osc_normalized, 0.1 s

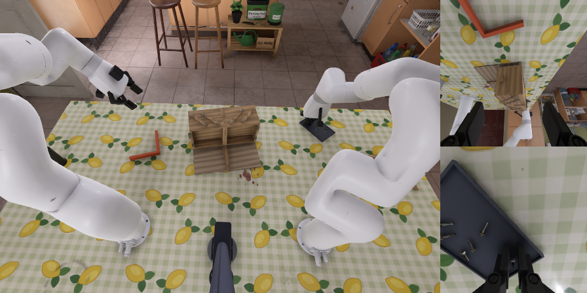R 592 -410 28, 0 -1 -100, 6 100 -1, 11. L 479 353 256, 0 -57 -82, 100 0 0, 75. Camera -89 3 796, 55 2 -83, 4 -100 0

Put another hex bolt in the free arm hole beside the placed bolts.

[0.000, 0.000, 0.000, 0.000, 0.000, 0.000, 1.00, 0.000, 0.000, 0.000, 0.000, 0.000, 0.000, -0.69]
